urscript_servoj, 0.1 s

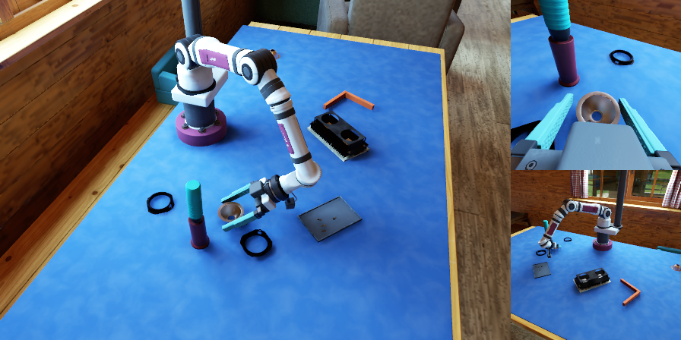R joints 31 69 75 -73 97 121, 221 -331 27, -77 -33 -54, -40 92 0, 80. Camera 486 -901 814, -22 67 -71, 95 31 0
servoj([0.5492, 1.2076, 1.3106, -1.2825, 1.6915, 2.1205])
rq_move(1)

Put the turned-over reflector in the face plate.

servoj([0.5366, 1.1777, 1.3027, -1.2886, 1.7357, 2.0803])
